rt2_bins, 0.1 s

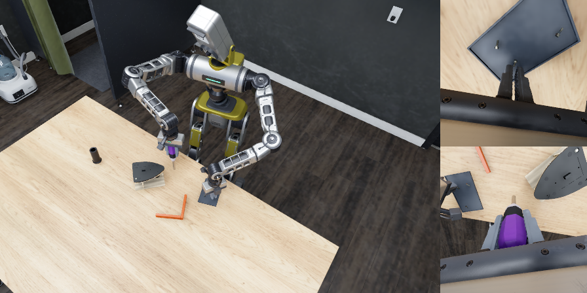R 469 -57 1006, 0 1 -100, 18 -98 -1, 32. L 486 162 790, 0 0 -100, -73 69 0, 6. Base. Camera 1326 433 2222, -62 -19 -76, -35 94 5

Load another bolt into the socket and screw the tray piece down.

0 128 128 128 128 128 128 254 128 128 125 128 128 129 237 128 128 128
